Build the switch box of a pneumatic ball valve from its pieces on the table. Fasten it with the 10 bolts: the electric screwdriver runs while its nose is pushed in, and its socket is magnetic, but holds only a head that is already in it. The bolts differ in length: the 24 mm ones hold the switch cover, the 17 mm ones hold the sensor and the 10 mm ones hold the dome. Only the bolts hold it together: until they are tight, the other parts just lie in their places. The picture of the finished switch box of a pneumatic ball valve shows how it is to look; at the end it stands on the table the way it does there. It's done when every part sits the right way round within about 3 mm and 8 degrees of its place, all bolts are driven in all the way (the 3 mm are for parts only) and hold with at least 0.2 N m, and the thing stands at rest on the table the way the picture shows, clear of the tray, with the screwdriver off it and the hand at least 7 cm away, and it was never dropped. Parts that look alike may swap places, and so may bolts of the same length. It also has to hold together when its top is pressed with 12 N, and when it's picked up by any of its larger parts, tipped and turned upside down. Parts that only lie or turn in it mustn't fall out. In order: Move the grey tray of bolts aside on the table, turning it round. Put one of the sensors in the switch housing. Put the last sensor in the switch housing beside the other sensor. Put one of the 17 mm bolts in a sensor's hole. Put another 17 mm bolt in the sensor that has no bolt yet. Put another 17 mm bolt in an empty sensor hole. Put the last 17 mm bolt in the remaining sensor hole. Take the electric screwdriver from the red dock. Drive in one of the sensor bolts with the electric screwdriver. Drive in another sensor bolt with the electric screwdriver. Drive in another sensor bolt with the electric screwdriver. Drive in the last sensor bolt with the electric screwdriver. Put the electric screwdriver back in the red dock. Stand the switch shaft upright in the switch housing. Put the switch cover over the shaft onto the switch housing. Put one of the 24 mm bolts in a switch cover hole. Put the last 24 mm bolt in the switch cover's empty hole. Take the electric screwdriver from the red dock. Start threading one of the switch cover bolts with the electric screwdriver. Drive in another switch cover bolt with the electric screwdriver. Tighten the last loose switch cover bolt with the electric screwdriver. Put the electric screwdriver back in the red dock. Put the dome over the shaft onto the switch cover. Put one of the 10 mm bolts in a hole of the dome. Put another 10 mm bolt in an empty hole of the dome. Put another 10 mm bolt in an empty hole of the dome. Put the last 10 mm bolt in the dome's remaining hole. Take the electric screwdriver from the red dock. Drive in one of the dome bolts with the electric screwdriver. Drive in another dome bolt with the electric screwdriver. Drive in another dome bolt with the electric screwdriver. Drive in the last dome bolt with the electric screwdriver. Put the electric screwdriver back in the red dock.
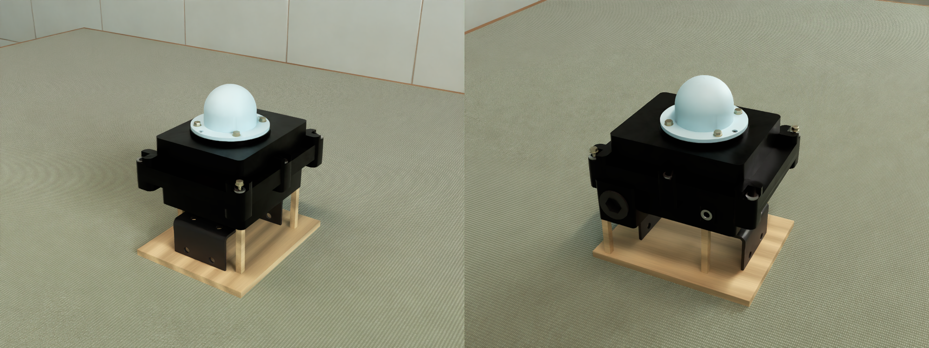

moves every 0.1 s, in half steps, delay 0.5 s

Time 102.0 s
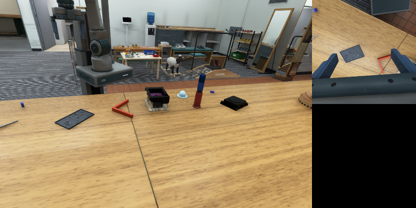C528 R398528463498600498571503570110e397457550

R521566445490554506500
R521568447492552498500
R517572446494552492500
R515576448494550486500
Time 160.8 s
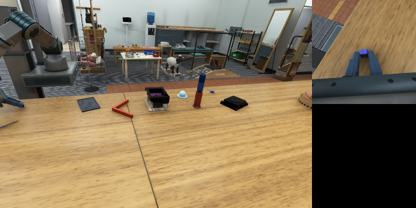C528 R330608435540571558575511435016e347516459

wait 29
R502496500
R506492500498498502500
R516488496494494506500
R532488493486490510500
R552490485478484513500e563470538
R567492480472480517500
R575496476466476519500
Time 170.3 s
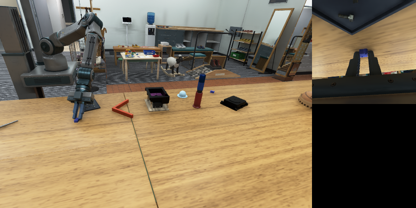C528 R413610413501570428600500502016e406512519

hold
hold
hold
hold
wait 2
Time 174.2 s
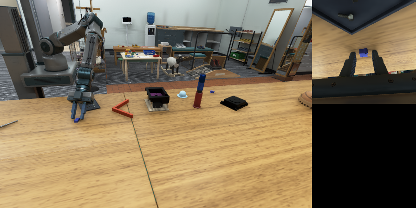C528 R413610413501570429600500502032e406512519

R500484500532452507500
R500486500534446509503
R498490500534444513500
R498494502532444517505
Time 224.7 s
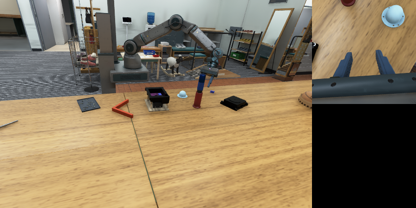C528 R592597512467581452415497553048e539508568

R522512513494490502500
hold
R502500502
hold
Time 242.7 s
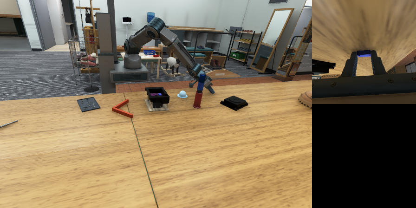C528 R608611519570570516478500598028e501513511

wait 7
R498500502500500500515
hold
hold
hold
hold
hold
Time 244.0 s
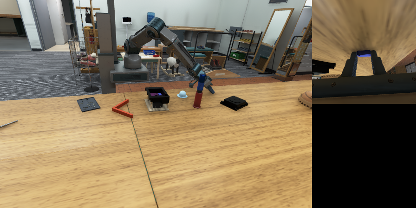C528 R607611519569570516478500598032e501513511

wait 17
R500496500
R500494500
R500488500498498506500
R500484500496496514500
R502478502493494526500
R500478502491492536504
R500480502487490544500
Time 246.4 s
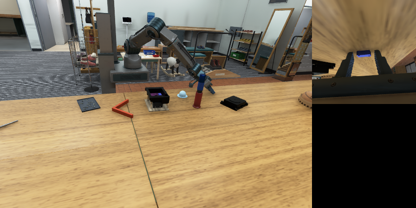C528 R607610520569570516478500598043e501513511

R498486500485490548500
R498494498483488552500
R498502498483488554500
R498510500485490550500
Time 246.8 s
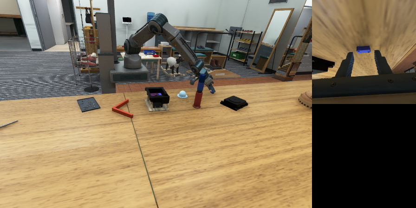C528 R607606520557581515474500597047e509503524

R500512500487492542500
R498512498489494532500
R498508500493496522500
R498504500
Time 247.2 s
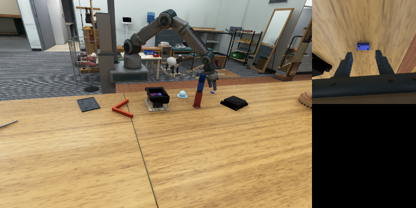C528 R607604520525596509466500594047e524502542

R498502500498498504500
hold
R500500500
hold
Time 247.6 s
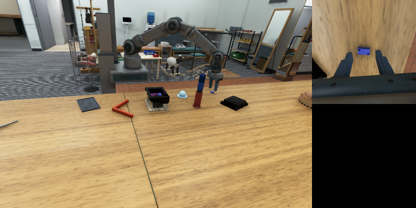C528 R608606520502600503462498593047e534511548

hold
hold
hold
hold
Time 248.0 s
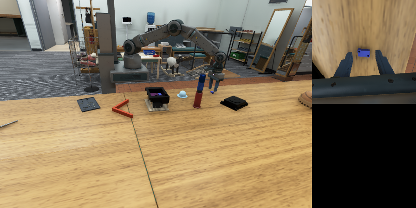C528 R607606519500600502461498592047e534512549

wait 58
R500502500
R502506500500500500503
R502510500
R502514502500500500495
R500516502
R500518502502502500500
R500516500
R500512498500500500500
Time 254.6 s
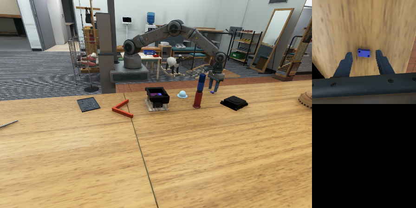C528 R608608519500600502461498592050e535512549

hold
hold
hold
hold
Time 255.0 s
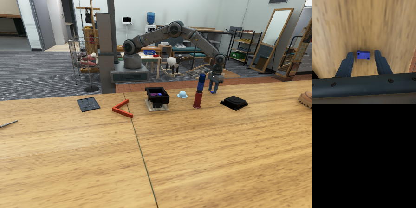C528 R608611520500600503462497593043e535514548

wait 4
R500500500500500500494
hold
hold
hold
R500500500500500500494
hold
R500500500500500500494
hold
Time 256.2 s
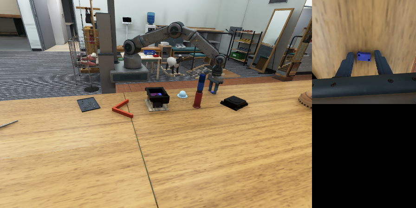C528 R608611519500600503462498592043e535515548

R500500500500500500494
hold
hold
hold
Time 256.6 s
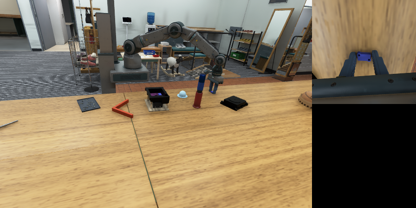C528 R608611519500600503462498592028e536515548

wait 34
R500498500
R500492500
R496482498500502500500
R490470494500506500500
R474460487500512500500
R456454479500518500500
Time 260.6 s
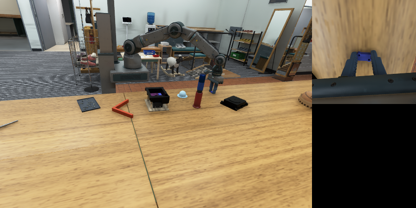C528 R608611519500600503462498592028e536515548

R439450471502526500500
R425450466502532500500
R413456462502536500500
R409462460500538500500
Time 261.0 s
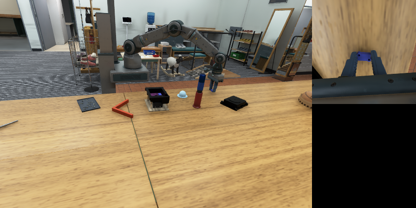C528 R606606518500600502466498594028e533510548

R407470458502540500500
R409474456502540502500
R407476454502540502500
R407480454500540502500
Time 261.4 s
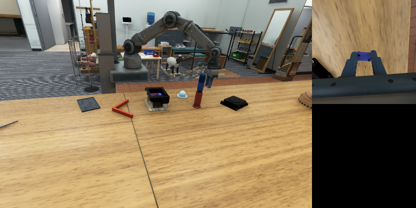C528 R589595511502600503490497599028e523497547

R405482454500540500500
R407486454500542500500
R407486454500542500500
R407488456500540502500
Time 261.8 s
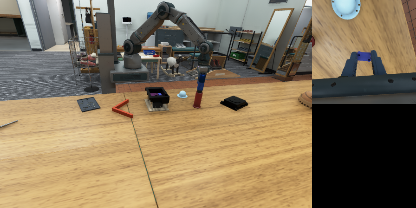C528 R570590502502600503518496598028e513487546

R405488454500540502500
R405492454500540502500
R405492454500540500500
R405494452500540500500
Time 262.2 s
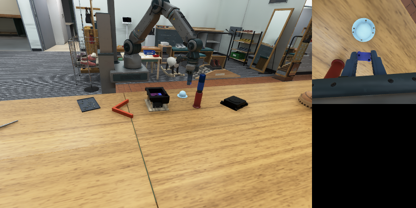C528 R552587492503600503546496589028e504480545

R407496452500540502500
R409502452500540502500
R413508454500540502500
R419510458498536502500
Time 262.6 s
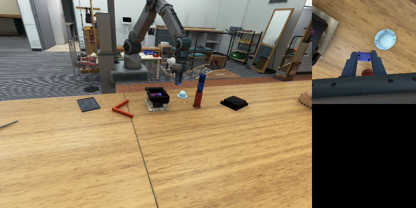C528 R535586484503600502566497575028e497477544

R433510466498530502500
R454508479498520500500
R472506489500512500500
hold
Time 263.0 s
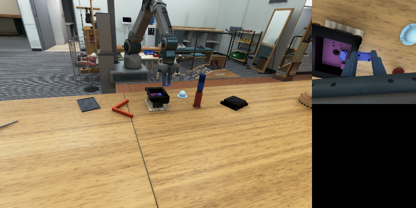C528 R517586474503600501585497553028e492477540

hold
hold
hold
hold
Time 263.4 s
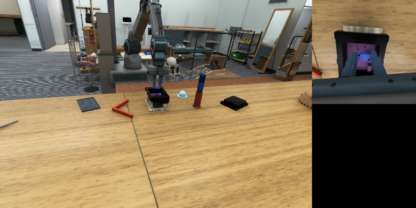C528 R506588469503600500592498539028e489477537

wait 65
R498502500
R498508500
R498514500
R498518502
R498522502
R498522502498502502500
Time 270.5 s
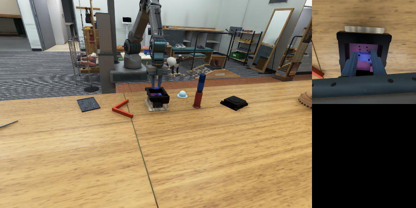C528 R506588469502600500592498538028e489477537

R498520502
R498516502
R498510500
R500506500
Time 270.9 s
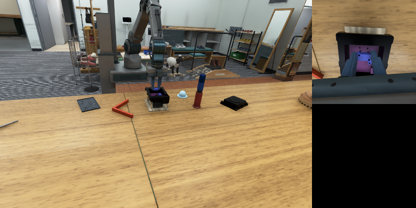C528 R506591469502600500592498539028e490479535

hold
hold
hold
hold
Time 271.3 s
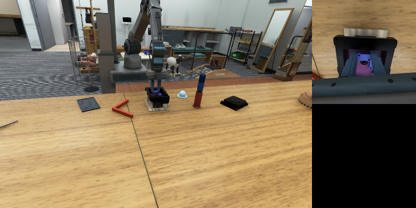C528 R505595470501600499593499538028e491480534

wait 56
R502500498
hold
R502504500
R500506502
R500506502
R500506500
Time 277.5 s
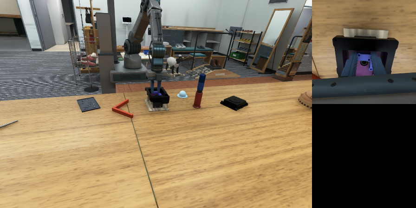C528 R506595469501600499593499538028e491480534

R500506500
hold
hold
hold
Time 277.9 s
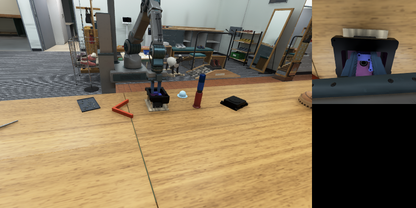C528 R506596470501600499593499538028e492480534

hold
hold
hold
hold
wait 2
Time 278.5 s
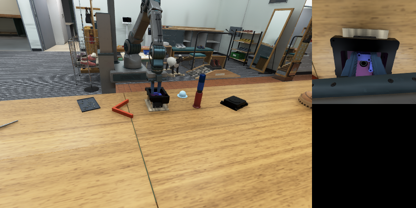C528 R506597469502600499593499538028e492481534

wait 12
R498504502502500500515
R498504502502500500504
hold
hold
hold
hold
hold
hold
hold
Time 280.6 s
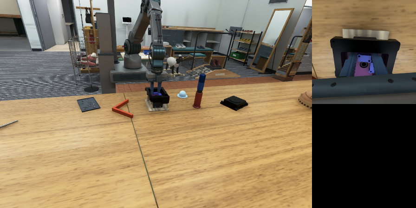C528 R505597470501600500593499538032e492481533

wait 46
R500496500
R500492498
R500486498
R500480498
R500470500
R502462502
R502462502
R500464502
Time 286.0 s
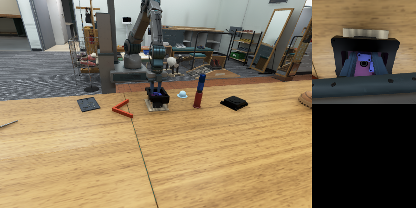C528 R505595469501600500593499538032e491481534

R500472500
R500480500
R500488500
hold
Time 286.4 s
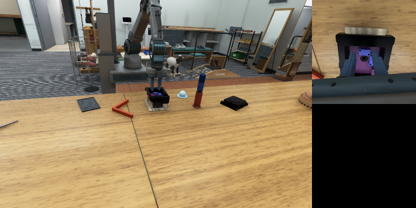C528 R506589469502600499593499538032e490478537

hold
hold
hold
hold
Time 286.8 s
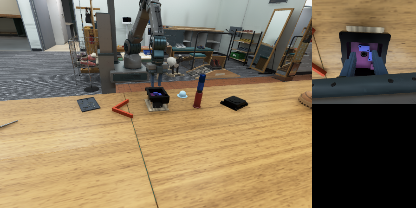C528 R506584469502600500593499538032e489476539

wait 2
B496500500
B484500500
B467500500
B453500500
B447500500
B451500500
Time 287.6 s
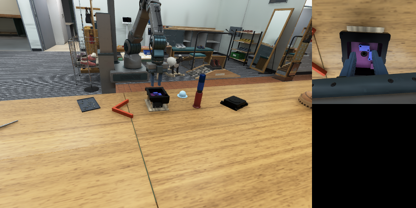C528 R506584469501600500593499538032e489476539

B462500500
B478500500
hold
hold
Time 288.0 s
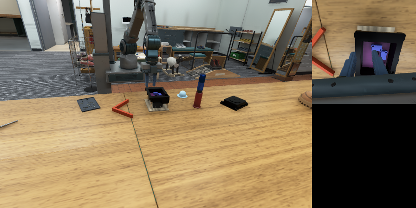C528 R492584465501600500593499538032e473476534

hold
hold
hold
hold
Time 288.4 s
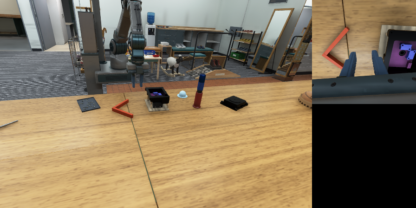C528 R479584461502600500593499538032e462476530

hold
hold
hold
hold
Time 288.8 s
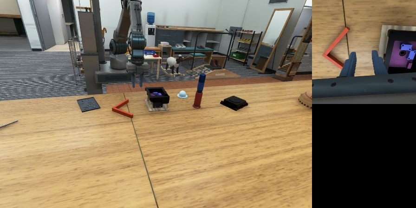C528 R480584461501600500593499538032e463476531

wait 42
R498500500
R490502500502500500500
R478502499506502502500
R458506497512504502500
R438510494518506504500
R418514494524510505500
R408516494526510507500
